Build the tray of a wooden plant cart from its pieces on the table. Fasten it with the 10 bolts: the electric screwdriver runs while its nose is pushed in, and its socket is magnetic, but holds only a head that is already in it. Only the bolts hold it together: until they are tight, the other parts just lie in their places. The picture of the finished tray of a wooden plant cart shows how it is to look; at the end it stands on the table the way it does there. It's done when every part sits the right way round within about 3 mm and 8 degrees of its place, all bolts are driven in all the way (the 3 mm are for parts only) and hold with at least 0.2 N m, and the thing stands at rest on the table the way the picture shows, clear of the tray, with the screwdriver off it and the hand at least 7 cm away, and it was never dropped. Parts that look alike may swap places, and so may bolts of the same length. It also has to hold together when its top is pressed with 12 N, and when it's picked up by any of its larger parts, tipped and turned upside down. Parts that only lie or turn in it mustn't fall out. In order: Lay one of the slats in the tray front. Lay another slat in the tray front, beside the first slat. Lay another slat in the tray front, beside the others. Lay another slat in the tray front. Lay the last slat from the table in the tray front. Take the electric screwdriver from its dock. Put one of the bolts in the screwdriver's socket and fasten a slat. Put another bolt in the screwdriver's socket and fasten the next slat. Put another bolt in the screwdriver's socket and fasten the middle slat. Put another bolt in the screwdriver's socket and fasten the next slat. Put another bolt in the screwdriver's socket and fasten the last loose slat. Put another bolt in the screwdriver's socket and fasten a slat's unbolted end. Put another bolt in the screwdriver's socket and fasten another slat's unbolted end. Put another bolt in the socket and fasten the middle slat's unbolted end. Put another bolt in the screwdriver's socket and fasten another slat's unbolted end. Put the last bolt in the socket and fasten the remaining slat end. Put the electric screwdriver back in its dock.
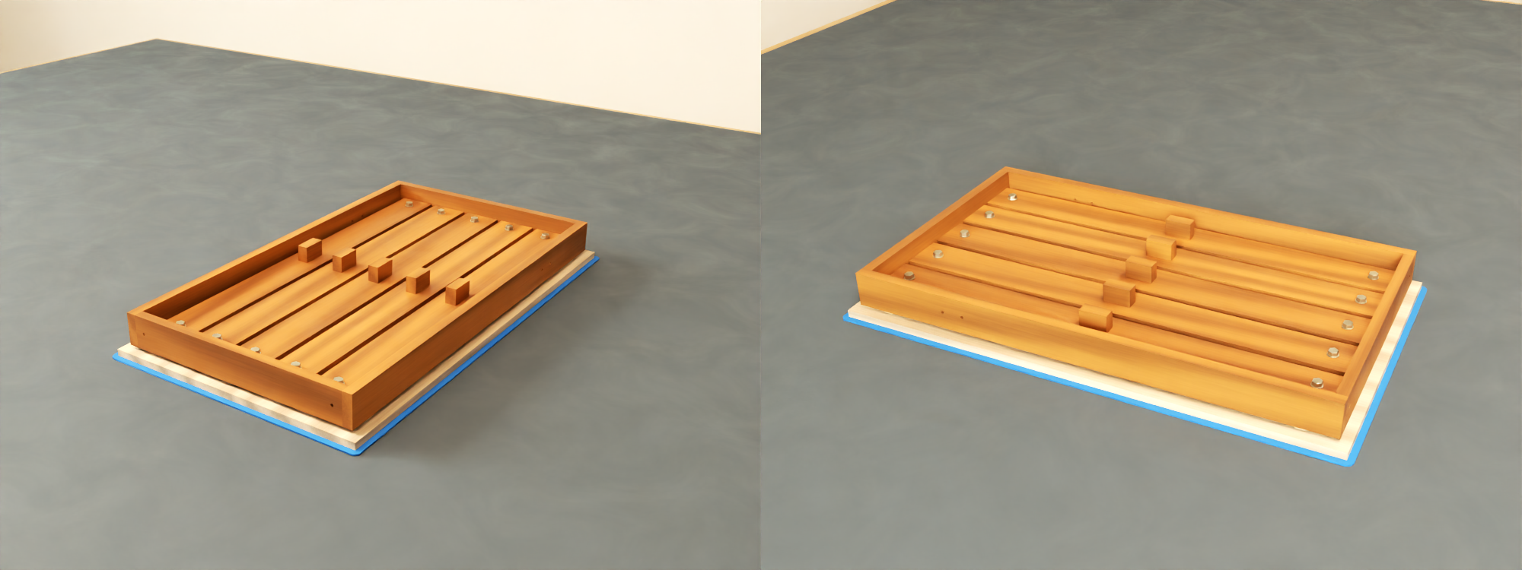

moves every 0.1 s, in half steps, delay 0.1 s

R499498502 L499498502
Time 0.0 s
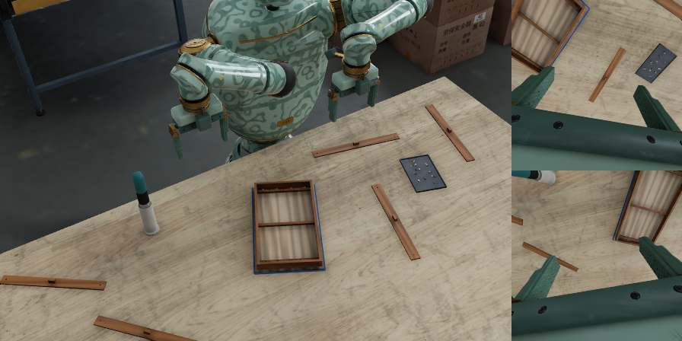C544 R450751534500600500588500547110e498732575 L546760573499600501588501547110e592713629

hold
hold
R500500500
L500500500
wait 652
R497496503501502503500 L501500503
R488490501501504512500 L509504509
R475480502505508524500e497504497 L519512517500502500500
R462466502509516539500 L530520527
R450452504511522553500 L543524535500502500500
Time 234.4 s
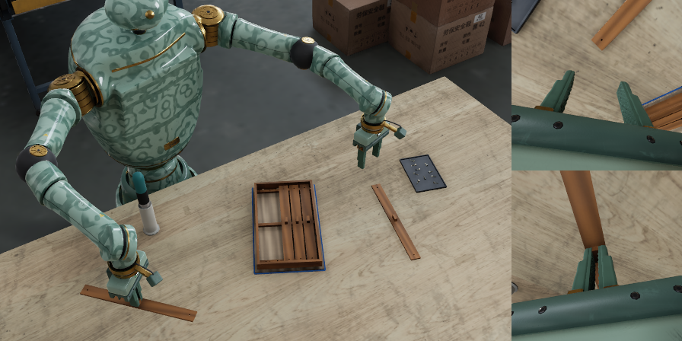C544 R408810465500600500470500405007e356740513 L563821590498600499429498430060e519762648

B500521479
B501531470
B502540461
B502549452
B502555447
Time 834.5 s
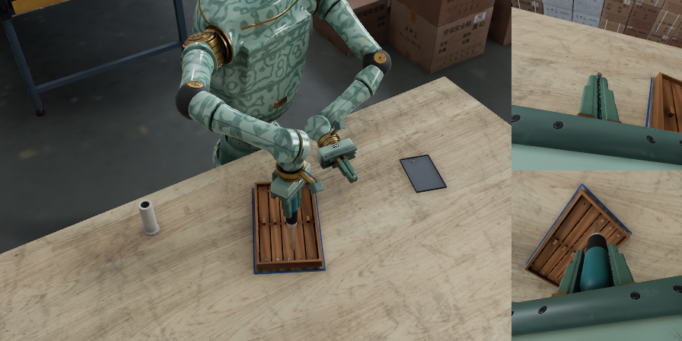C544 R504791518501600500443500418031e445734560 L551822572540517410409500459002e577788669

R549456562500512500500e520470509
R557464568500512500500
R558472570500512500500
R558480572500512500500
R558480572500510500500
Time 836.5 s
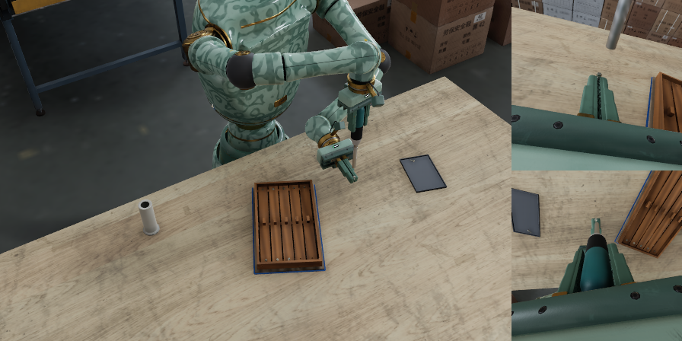C544 R550772572500600500419500442031e478722572 L551822572540517410409500459002e577788669

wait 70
R499502502500502500500
R499512502500506500500
R502520501501510498500
R502526501500512500500
R500528500500512500500
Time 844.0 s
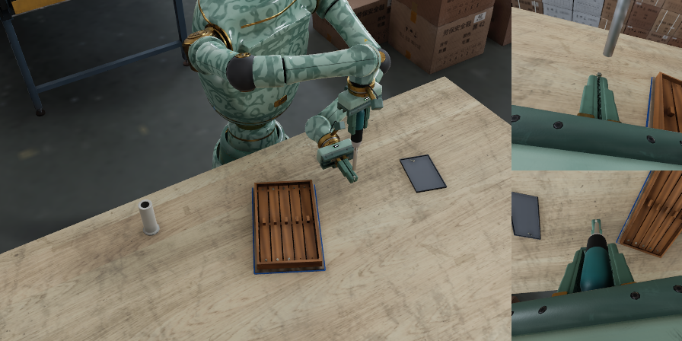C544 R550775572501600500416501445031e478724571 L551822572540517410409500459002e577788669

R502520501
R499512502500504500500
R499508502
R499504502500496500500
R499500502500486500500
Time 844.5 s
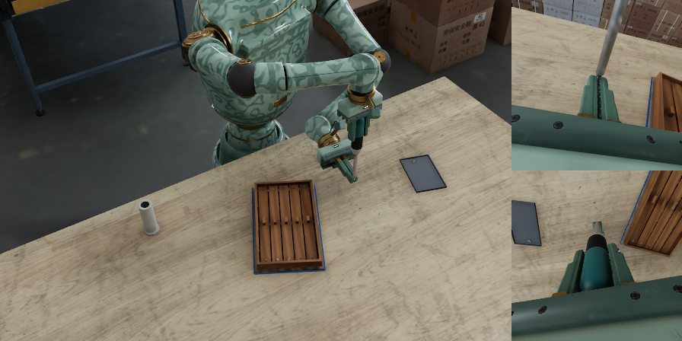C544 R551781572500600500413500451031e478727570 L551822572540517410409500459002e577788669

R499500502500480500500
R499498502500478500500
R499496502500486500500
R499498502500502500500
R499498502500510500500
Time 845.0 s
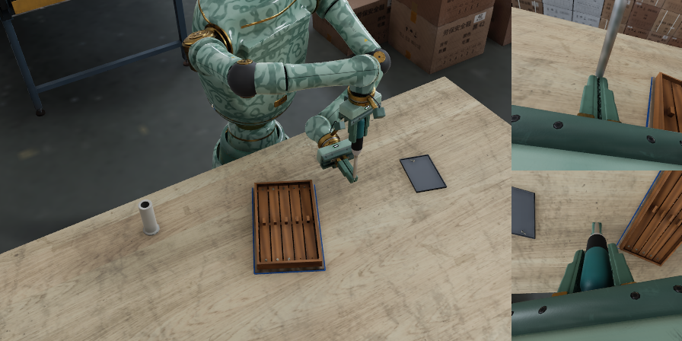C544 R551781572500600500422500438031e478727570 L551822572540517410409500459002e577788669

hold
hold
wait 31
L499498502500500500515
L499498502500500500506
L500498500500500500496
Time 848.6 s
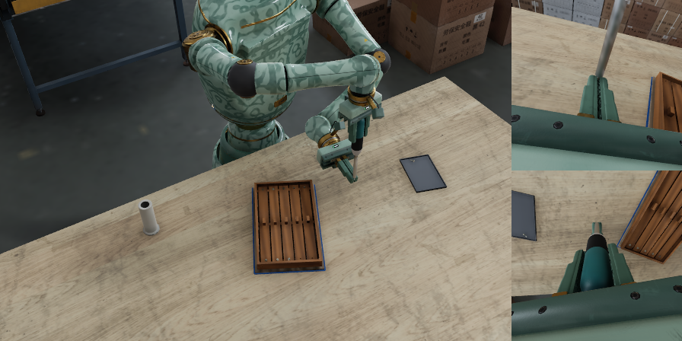C544 R551781572500600500419500441031e478727570 L551822572540517410409500459014e577788669

hold
hold
hold
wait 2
L499500502500500500503
L499500502500500500503
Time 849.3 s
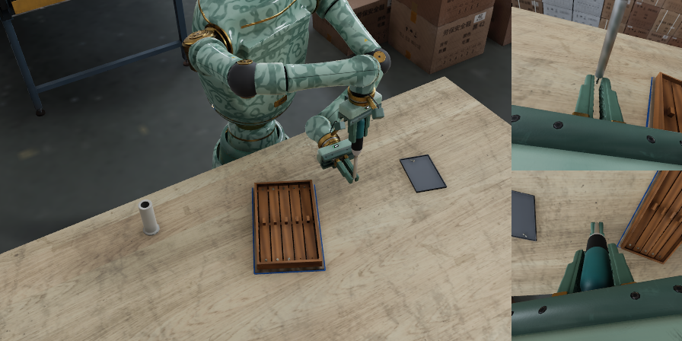C544 R551781572500600500419500441031e478727570 L551822572540517410409500459009e577787669

L499498502500500500503
L499498502500500500496
hold
hold
hold
hold
